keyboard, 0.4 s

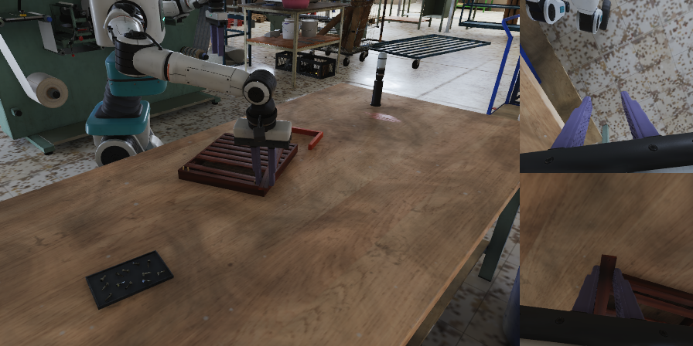R 15 484 871, 5 98 20, -98 1 21, 23. L -185 340 1763, -1 100 0, -50 -1 87, 51. Base. Camera 559, 0 47 88, 100 0 0

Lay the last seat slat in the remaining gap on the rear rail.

R> a1 r8 w54 k1 q39 x23
